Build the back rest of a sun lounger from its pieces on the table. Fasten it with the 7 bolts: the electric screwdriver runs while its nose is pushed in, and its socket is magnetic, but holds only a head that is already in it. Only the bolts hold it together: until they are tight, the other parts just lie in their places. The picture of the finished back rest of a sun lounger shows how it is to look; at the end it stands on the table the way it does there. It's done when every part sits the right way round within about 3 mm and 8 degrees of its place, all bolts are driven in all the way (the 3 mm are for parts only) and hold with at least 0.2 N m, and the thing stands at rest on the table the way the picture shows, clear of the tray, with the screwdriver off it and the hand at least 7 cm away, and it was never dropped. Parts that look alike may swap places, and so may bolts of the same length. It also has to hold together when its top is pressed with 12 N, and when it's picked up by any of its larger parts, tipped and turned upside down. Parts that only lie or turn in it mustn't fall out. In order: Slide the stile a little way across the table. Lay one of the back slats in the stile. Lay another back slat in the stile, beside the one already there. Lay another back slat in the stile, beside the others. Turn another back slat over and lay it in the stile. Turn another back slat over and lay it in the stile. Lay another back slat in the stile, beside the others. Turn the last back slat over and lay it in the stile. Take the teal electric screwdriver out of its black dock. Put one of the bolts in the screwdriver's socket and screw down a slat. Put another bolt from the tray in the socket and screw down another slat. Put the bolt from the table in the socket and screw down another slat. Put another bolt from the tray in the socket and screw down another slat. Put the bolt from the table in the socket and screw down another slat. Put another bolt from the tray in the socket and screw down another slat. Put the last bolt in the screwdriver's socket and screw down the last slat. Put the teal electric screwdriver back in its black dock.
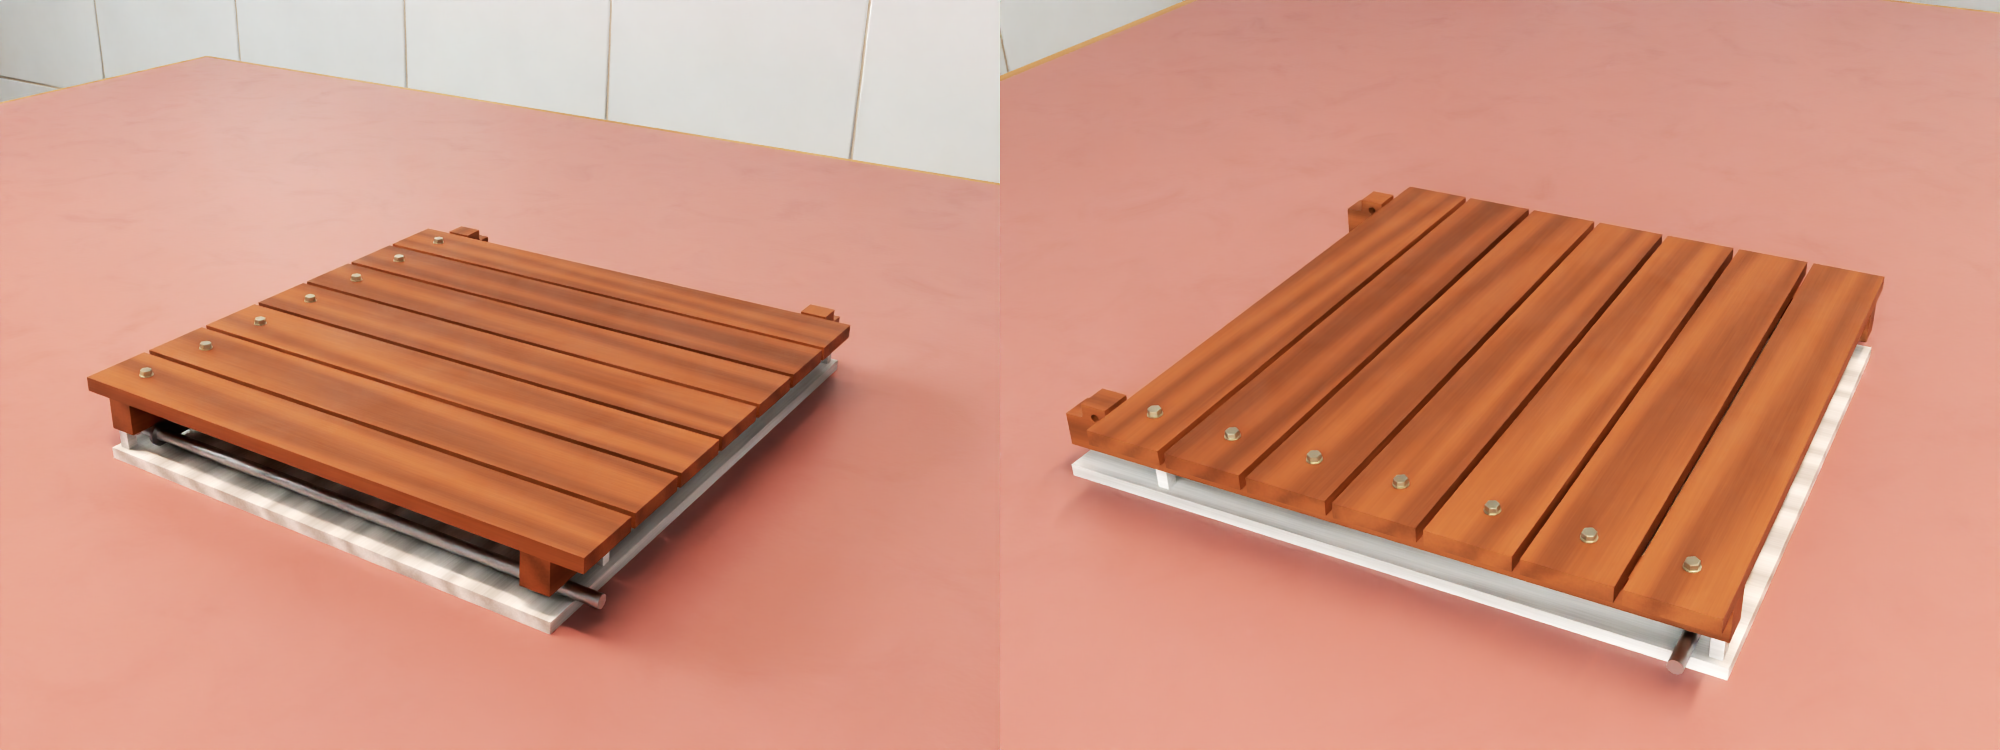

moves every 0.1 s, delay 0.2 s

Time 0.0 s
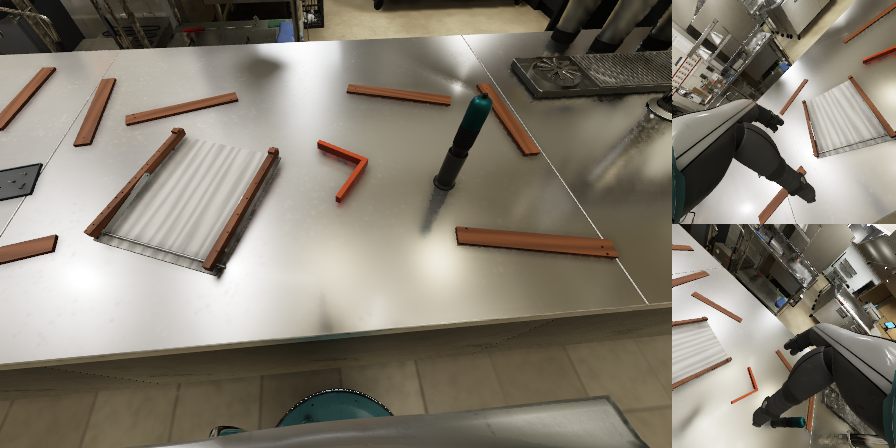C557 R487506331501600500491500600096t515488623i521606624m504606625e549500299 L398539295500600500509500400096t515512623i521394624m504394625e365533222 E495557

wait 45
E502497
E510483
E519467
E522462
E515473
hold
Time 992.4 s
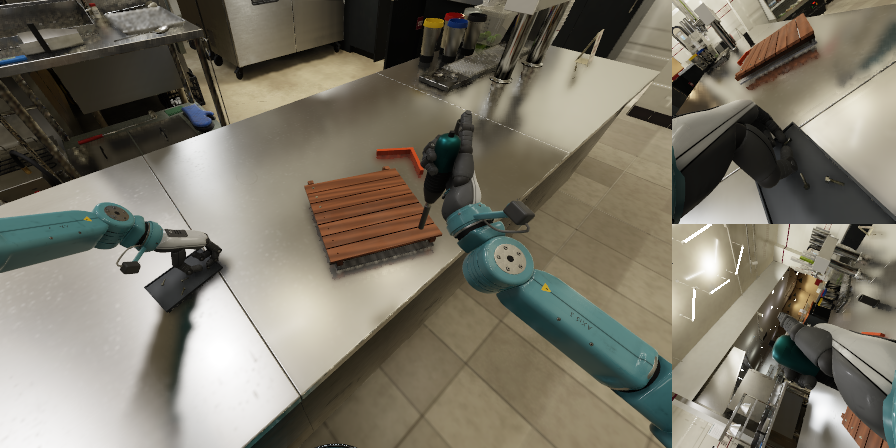C548 R532562349421460546549503587000t566597578i520529582m505525566e605596256 L420649346511598487423500436001t517465606i518440609m507456575e391560282 E500548

L497502498
Li500501500
L500502499i500501499
hold
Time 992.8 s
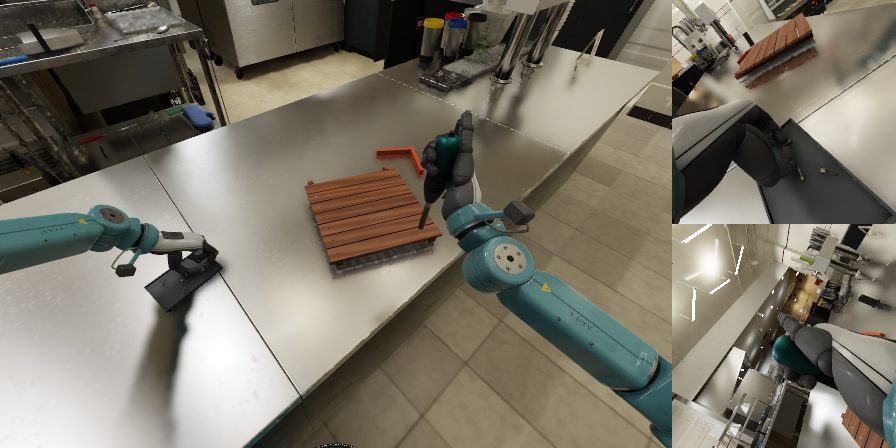C548 R532562349421460546549503587000t566597578i520529582m505525566e605596256 L419649345511599487423500436001t517465606i518441609m507456575e390559281 E500548

L500502500i500502500
L500502500i500501500
Lt501497498i501504498m500500498
L499503499t501493497i501506497m500500497
Lt501493497i501506497m500500497
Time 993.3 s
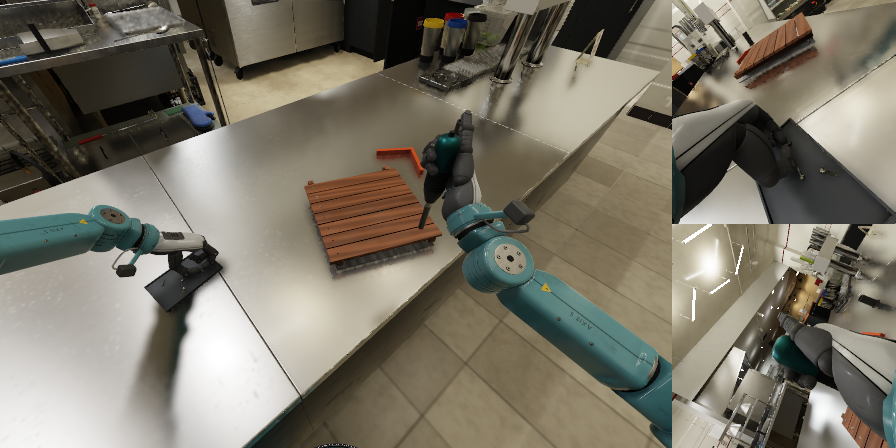C548 R532562349421460546549503587000t566597578i520529582m505525566e605596256 L419649345511599487423500436000t517464606i518443608m507456575e390560282 E500548

Li501504498m500500497
Li501504499m500500497
L500502500t500497499m500500497
Lt500498500i500503500m500500497
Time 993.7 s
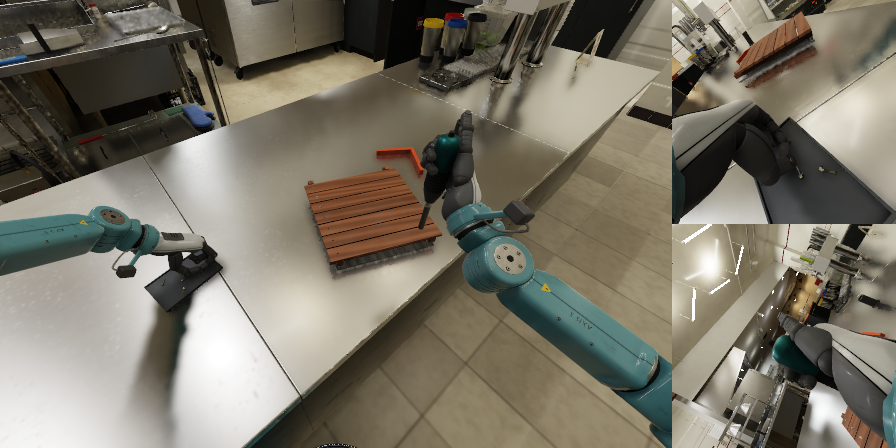C548 R532562349421460546549503587000t566597578i520529582m505525566e605596256 L419650345511599487423500436000t518460604i519446606m507456571e390560281 E500548

L500503499t500499500i500501500m500500497
Lm500500497
hold
Lm500500501
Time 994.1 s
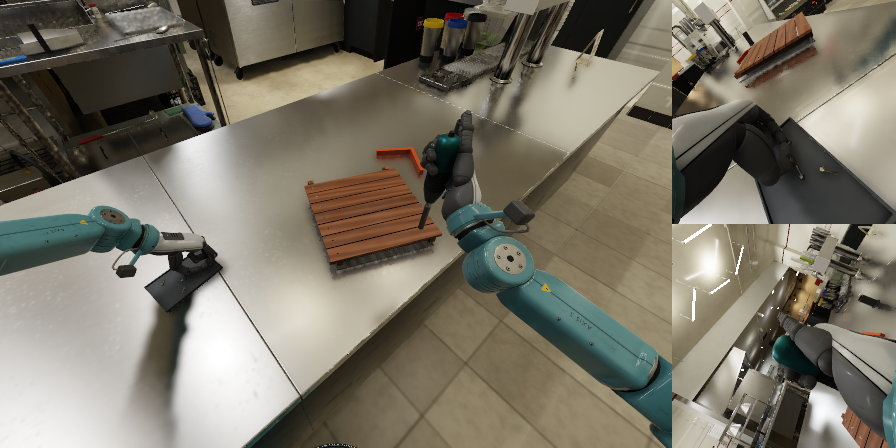C548 R532562349421460546549503587000t566597578i520529582m505525566e604596256 L419650345511599487423500436000t518460605i519447606m507456567e390560282 E500548

L500502499
Lm500500502
L500503499
Lm500500501
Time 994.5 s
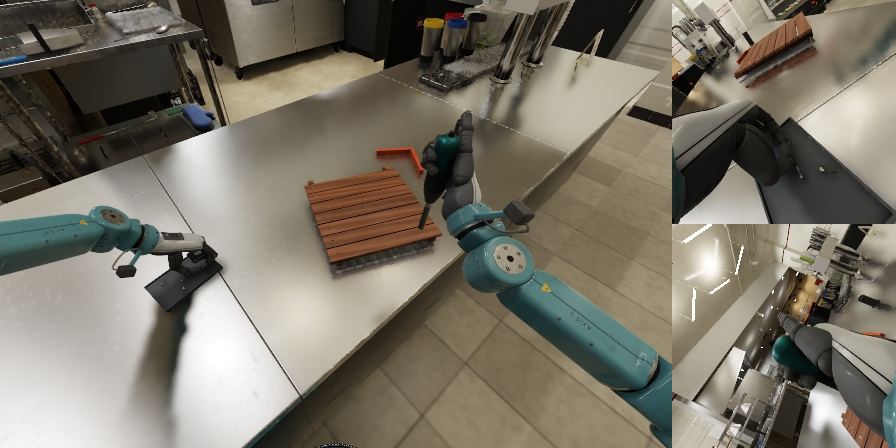C548 R532562349421460546549503587000t566597578i520529582m505525566e605596256 L419650345511599487423500436000t518460605i520447606m507456567e390560281 E500548

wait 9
Le497517489
hold
hold
hold
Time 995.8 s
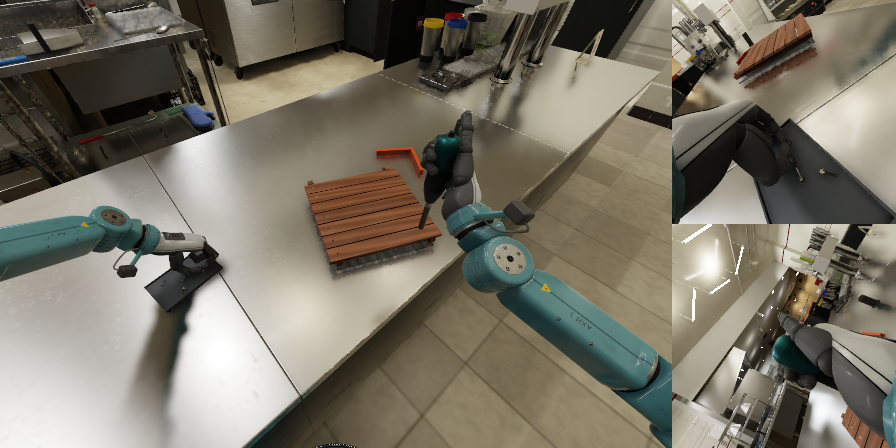C548 R532562349421460546549503587000t566597578i520529582m505525566e604596256 L419650345511598487423500436000t518460605i520447606m507456568e389563280 E500548

Lt500498500i500502500
Lt500497499i500503499m500500499
hold
Lm500500498
Lt500496499i500504499
